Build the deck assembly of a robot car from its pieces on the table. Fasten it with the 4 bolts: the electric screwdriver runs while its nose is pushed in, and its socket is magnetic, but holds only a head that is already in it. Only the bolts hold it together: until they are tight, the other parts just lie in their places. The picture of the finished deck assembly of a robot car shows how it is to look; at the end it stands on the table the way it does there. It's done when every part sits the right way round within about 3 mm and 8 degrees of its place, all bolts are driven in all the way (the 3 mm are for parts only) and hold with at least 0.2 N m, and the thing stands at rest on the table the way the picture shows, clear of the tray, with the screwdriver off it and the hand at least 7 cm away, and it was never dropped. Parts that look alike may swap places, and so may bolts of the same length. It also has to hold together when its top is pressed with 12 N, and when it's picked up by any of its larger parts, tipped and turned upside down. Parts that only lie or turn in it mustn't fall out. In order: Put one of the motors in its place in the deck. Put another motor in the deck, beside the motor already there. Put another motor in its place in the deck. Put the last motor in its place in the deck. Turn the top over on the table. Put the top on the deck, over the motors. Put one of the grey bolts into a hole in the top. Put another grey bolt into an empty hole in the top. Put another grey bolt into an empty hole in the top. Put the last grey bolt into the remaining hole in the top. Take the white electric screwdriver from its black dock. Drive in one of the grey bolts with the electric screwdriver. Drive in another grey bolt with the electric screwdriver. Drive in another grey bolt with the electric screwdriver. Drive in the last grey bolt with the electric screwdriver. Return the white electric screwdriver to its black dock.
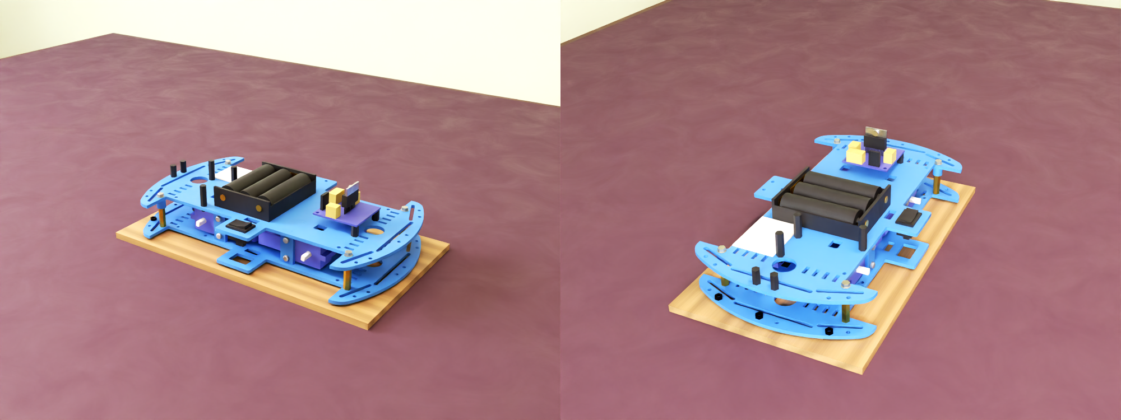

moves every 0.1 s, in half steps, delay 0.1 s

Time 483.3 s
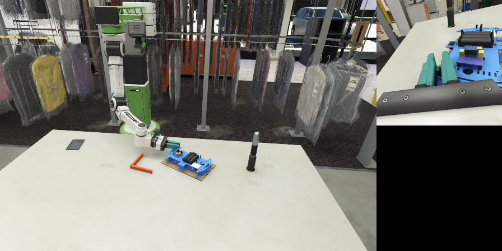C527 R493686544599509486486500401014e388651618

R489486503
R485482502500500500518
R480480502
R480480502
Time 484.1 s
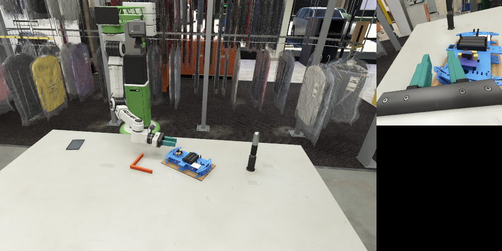C527 R488680545599509486486500401032e385654624

hold
hold
hold
hold
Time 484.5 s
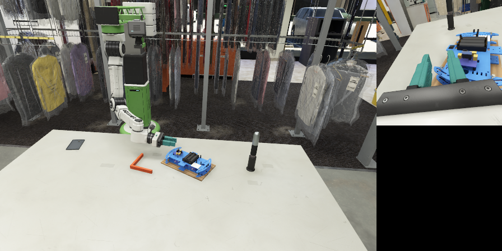C527 R488680545599509486486500401032e385654624

hold
hold
hold
hold
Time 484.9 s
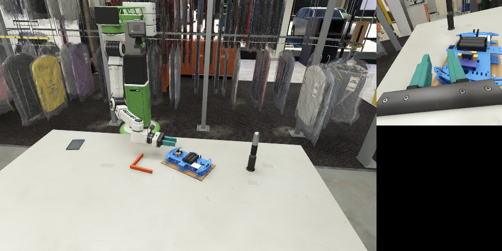C527 R488680545599509486486500401032e385654624

hold
hold
hold
hold
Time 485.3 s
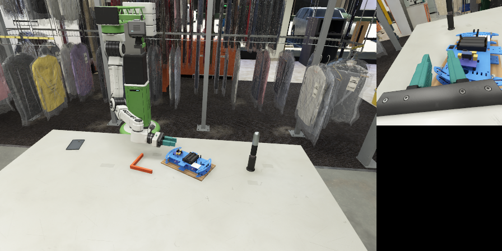C527 R488680545599509486486500401032e385654624

hold
hold
hold
hold
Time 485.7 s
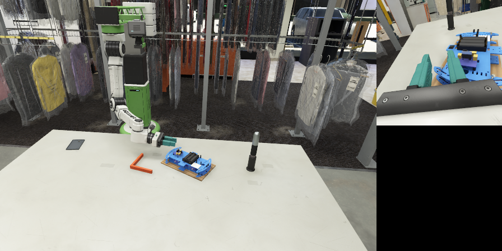C527 R488680545599509486486500401032e385654624

hold
hold
hold
hold
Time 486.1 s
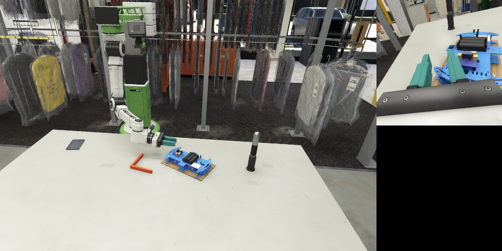C527 R488680545599509486486500401032e385654624

hold
hold
hold
hold
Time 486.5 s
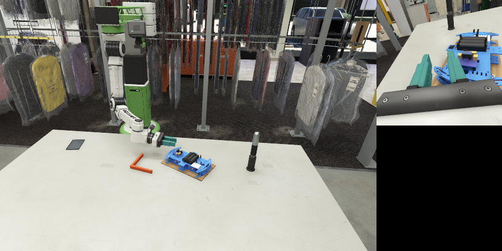C527 R488680545599509486486500401032e385654624

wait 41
R496498501498500501500
R487496500496500507500
R477494499492498514500
R468490496487498521500
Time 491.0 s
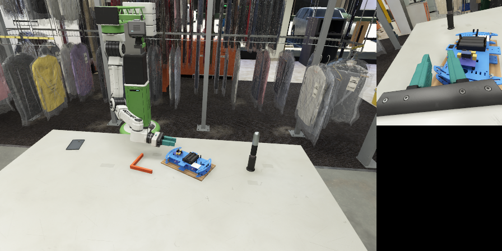C527 R486680545598512486486497401032e385654626

R454488494481496530500
R440484496476492539500
R428482497470488545493
R415480497465484552500e482500505
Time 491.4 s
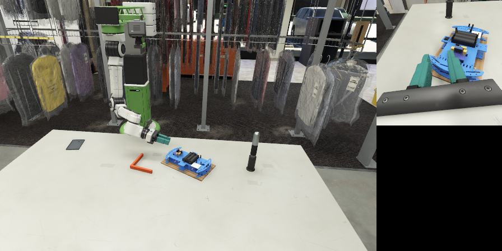C527 R475677544593533486493479403032e382656630

R406480499462478555500
R404484500460472555500
R406488501461466553500
R408488499463460552500
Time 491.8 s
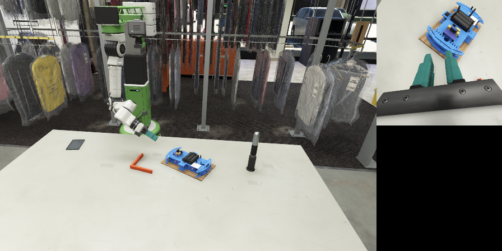C527 R455674543577563486522454414025e379655629

R410488500466456550496
R411490504467452546500
R410490508470448545500e468490482
R409492512472444544500
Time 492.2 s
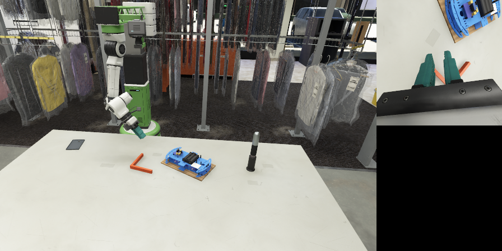C527 R436671544555583488563450441021e373653624

R408494514475442540500
R409496516478440537500
R411498517481438536495
R413498519483436535500e464496502
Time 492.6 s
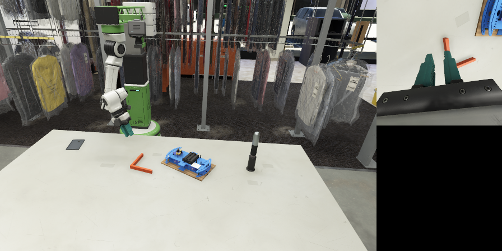C527 R414670547532594490594467488021e368652624

R414498520486434533500
R414500520488432532505e451492508
R416502520489430530500e433484509
R417504525494430527500e417476512
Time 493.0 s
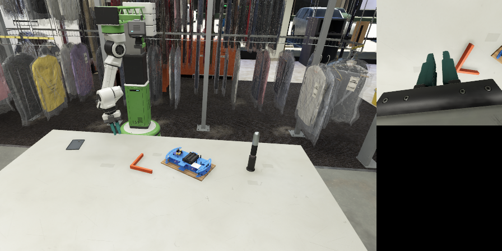C527 R398670550516598491594488531016e357651626

R419504525496430526496e398464511
R421506526497430524500e376444508
R418510527499430523500e381440514
R420510530502430520500
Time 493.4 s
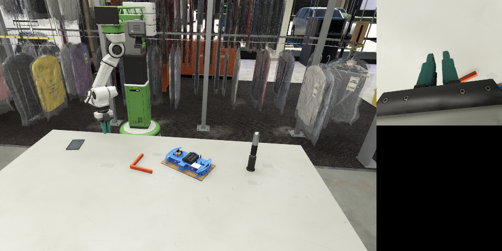C527 R378671556500600491561507579012e333641628

R426510532503430518500
R428510530504430516500
R428514530504430516500
R428516530504428514500
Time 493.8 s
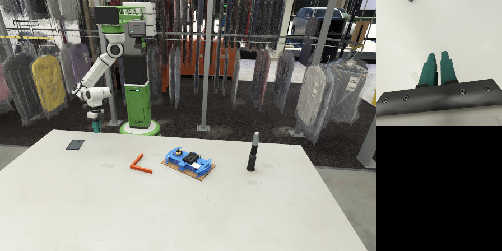C527 R364674562493599491519510598012e317630636

R429520533507428512500
R433522536505428510500
R435524536506428508500
R437528535506428506500
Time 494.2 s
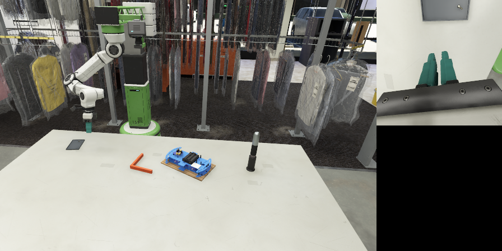C527 R349678569489599490466506594012e304616645

R441532534505430504500
R448532534503436503500
R455532530503444503500
R463532524502454501500
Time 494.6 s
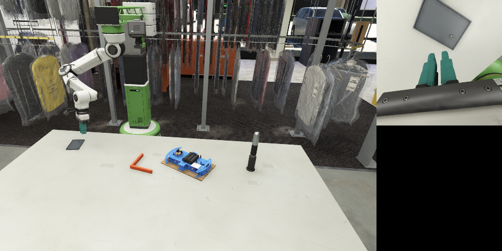C527 R337685576491599489425501567012e297604653

R471530518502464501500
R479526513500476500500
R488522507500484500500
R494516505
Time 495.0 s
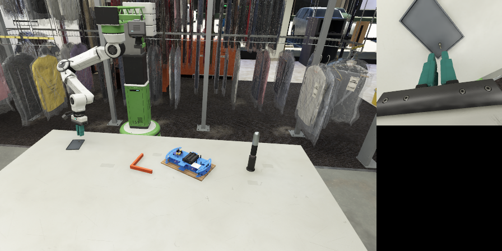C527 R332692579494599488412500547012e296601655

R499512502
hold
hold
hold
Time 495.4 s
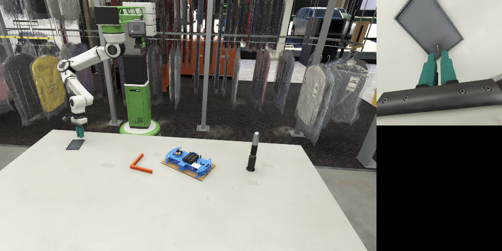C527 R331694580494599488411500545012e296601655

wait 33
R499500498
R496502493
R493506488
R490510484500502500500
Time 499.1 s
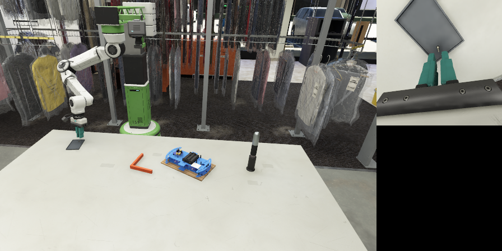C527 R330695578494599488411500545012e296602654

R489512482
R488514478499502502500
R489514480
R491512487500502500500
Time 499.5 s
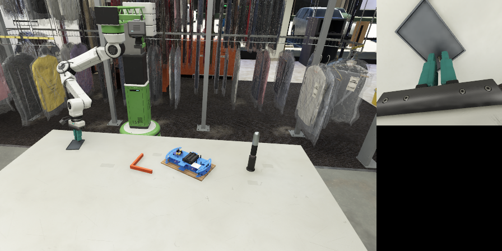C527 R328698574493599488412500547012e297603650

R496510493
R499510498
R502508501
R502506501
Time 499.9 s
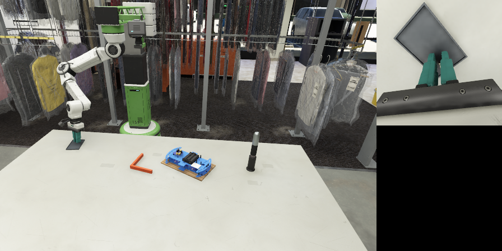C527 R328699573493599488412500547012e298604649

hold
hold
R500500500500500500488
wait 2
R500498500
hold
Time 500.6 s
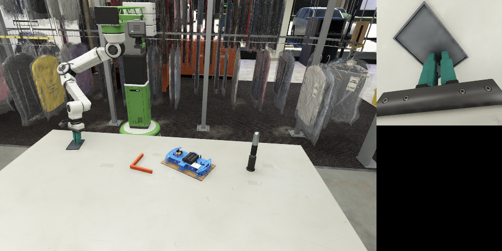C527 R328700573493599488412500547007e298605649

hold
hold
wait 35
R500494500
R500486500
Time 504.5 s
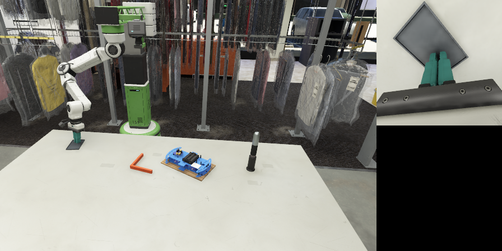C527 R328699573493599488412500547006e298604649

R500480500
R500476500
R500474500
R500474500
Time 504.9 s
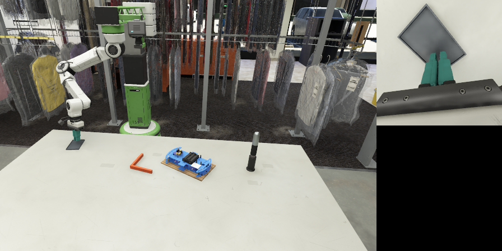C527 R328695573493599488412500547006e296601649

R502478501
R500482500
hold
R500496500
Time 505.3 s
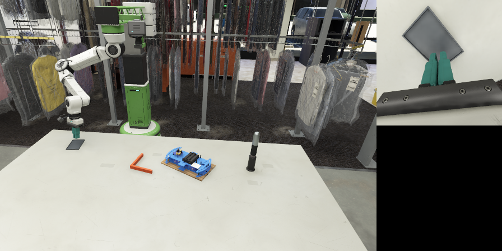C527 R328691573493599488412500547006e295599650

hold
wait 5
B500504500
B499509500
B498513500
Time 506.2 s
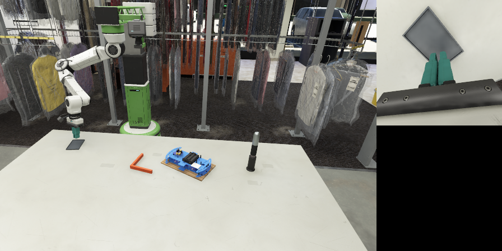C527 R329691573493599488412500547006e297599650

B498518500
B498523500
B497527500
B496532500
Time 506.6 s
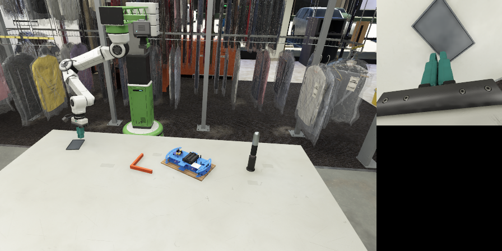C527 R338691573493599488412500547006e307599650

B496536499
B496540499
B495544500
B495548500
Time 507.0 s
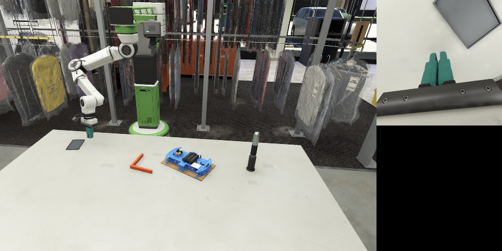C527 R354691574493599488412500547006e325599650

B495551500
B494553500
B493556500
B493558499
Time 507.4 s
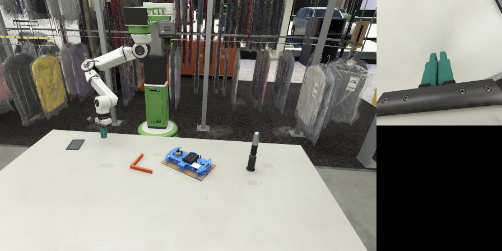C527 R377691574493599488412500547006e348599651

B494560499
B494561500
B493562500
B493563500
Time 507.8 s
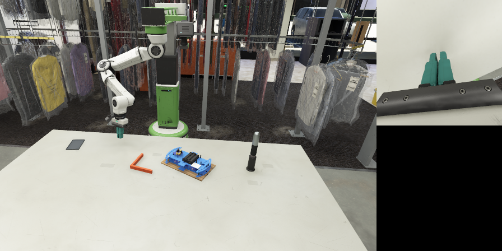C527 R404691575493599488412500547006e375599652

B493563500
B493563499
B493562499
B493561500
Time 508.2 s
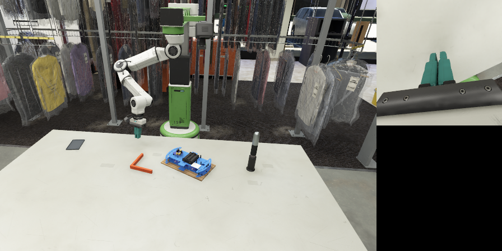C527 R432691576493599488412500548006e403599652

B494560500
B494558500
B494556500
B494554499
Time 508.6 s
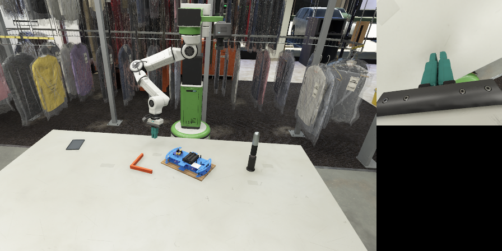C527 R458691576493599488412500547006e429599653

B494551499
B495547500
B495543500
B496540500
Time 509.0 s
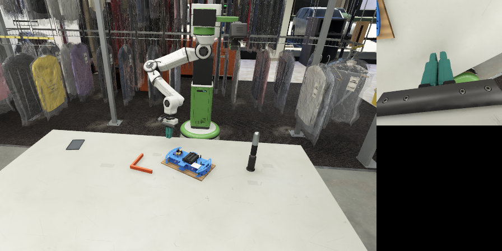C527 R480691576493599488412500548006e450599653

B496536500
R500500500 B496532500
B497527500
B498523500
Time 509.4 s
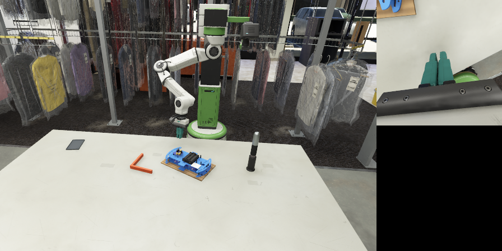C527 R495691577493599488412500548006e464599654

B498518500
B498513500
B499508500
hold
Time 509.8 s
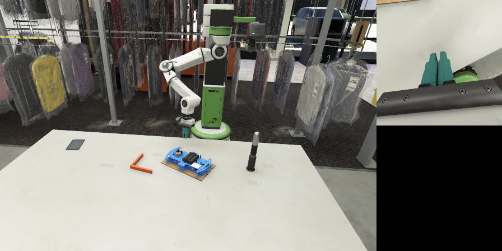C527 R503691577493599488412500548006e471599654

hold
hold
hold
hold
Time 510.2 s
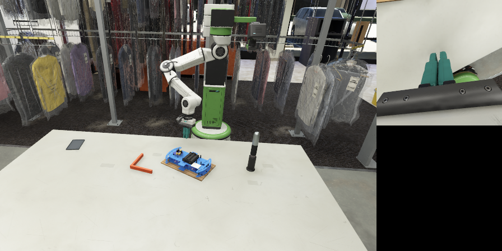C527 R503691577493599488412500548006e471599654

hold
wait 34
R502494501
R504486499501502502500
R505474497505504506500
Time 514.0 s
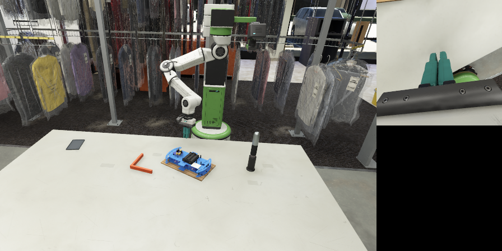C527 R503690577492599488412499548006e470598653

R510460495508506509500
R512446493512508510500
R518434489512508514500
R520420483514512517500
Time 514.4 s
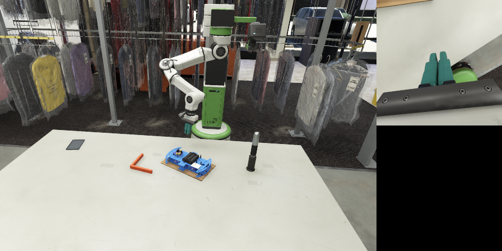C527 R506679576484599496415489552006e470593645

R522408477514514521500
R525402472515516526500
R531404468513516527500
R535412461510518528500e538424382
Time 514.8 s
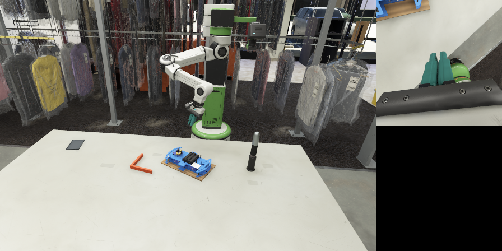C527 R511659570468594507425470559006e473583626

R536420450505520531500e557394369
R540430437498520533500e575394370
R542446429489518534500e591416381
R542466423483518537500e600436392
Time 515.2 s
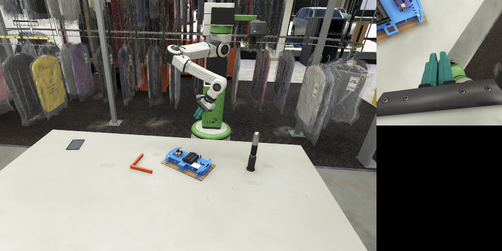C527 R521643555445583512447454571006e488562599

R540486418475516534500e599468409
R536504417470514531500
R529520419467510527500
R525544424464506522500
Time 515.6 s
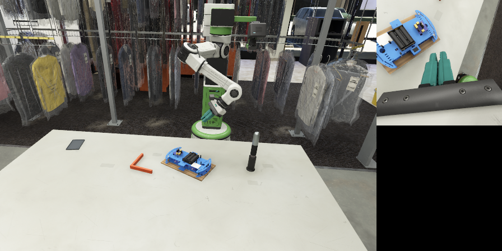C527 R528644540430572503463460584006e507562583

R522564427464502516500
R517578432463498512500
R512588441462496507500
R507590450465496504500
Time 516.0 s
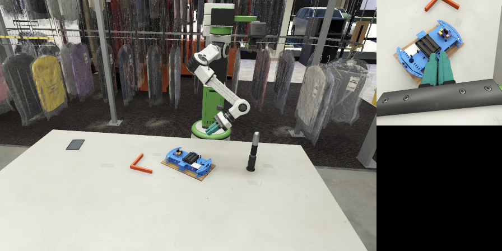C527 R532660525424563486467480592006e519576577

R505586457472496504500
R504580466475494507500
R502570473479494508500e525576508
R497558482483496507500e517574513
